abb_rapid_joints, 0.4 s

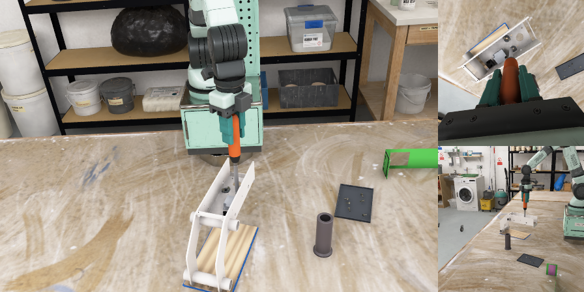R joints -3 16 10 117 -4 47 -34, 396 48 1066, 1 0 -100, -76 65 -1, 29. Camera 1247 88 1579, -84 -8 -54, -4 100 -8
MoveAbsJ [-2.8,16.4,9.8,116.5,-3.8,47.0,-34.4], vmax, fine, tool0;
g_MoveTo 29.5;

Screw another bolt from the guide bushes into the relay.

MoveAbsJ [-2.3,16.5,9.8,116.3,-3.5,47.5,-35.1], vmax, fine, tool0;
g_MoveTo 0.0;
